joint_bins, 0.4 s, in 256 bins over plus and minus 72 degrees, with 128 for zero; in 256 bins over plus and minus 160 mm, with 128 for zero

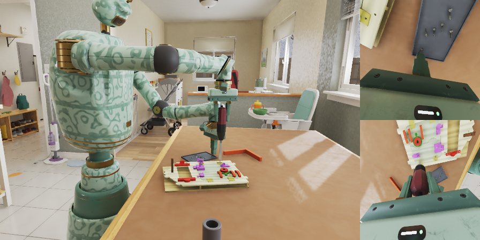R joints 95 8 -92 64 122 -106 -16, 563 -36 222, 1 -1 -100, -96 -26 0, 34. L joints 41 -9 -13 64 43 -124 98, 535 105 30, 0 0 -100, -62 78 0, 0. Torso joints 338. Base. Camera 536 -992 410, -15 97 -20, 99 15 0

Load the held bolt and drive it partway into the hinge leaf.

126 128 128 127 126 129 127 57 128 128 128 128 128 128 128 0 128 128 128 128
